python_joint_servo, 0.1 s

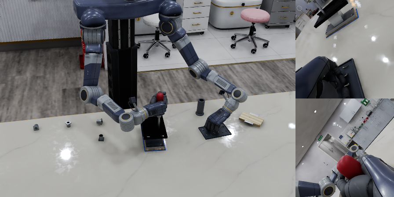R joints 23 29 -43 67 117 -87 -4, 400 32 238, -77 64 8, 64 76 10, 0, tips 35 62 104, 20 35 71, 5 36 69, -9 32 63, -22 31 60. L joints 45 40 -39 51 64 -93 -103, 485 292 1, 1 -7 -100, -5 100 -7, 0, tips 17 -36 106, 18 -58 108, 6 -44 74, -10 -40 66, -21 -39 59. Torso joints 592. Base. Camera 1615 -572 1149, -75 33 -57, 38 92 2
right.servo_j([0.395, 0.507, -0.751, 1.161, 2.036, -1.527, -0.064])
right.gripper.move(0.000)
right.move_thumb(0.035, 0.062, 0.104)
right.move_index(0.020, 0.035, 0.071)
right.move_middle(0.005, 0.036, 0.069)
right.move_ring(-0.009, 0.032, 0.063)
right.move_little(-0.022, 0.031, 0.060)
left.servo_j([0.783, 0.696, -0.682, 0.884, 1.110, -1.631, -1.806])
left.gripper.move(0.000)
left.move_thumb(0.017, -0.036, 0.106)
left.move_index(0.018, -0.058, 0.108)
left.move_middle(0.006, -0.044, 0.074)
left.move_ring(-0.010, -0.040, 0.066)
left.move_little(-0.021, -0.039, 0.059)
torso.move(0.592)
base.move(0.000, 0.000, 0.000)

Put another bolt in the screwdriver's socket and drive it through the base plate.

right.servo_j([0.391, 0.503, -0.750, 1.140, 2.043, -1.530, -0.068])
right.move_thumb(0.034, 0.064, 0.103)
right.move_index(0.021, 0.046, 0.057)
right.move_middle(0.006, 0.043, 0.058)
right.move_ring(-0.010, 0.041, 0.055)
right.move_little(-0.022, 0.040, 0.047)
left.servo_j([0.778, 0.700, -0.681, 0.871, 1.110, -1.625, -1.814])
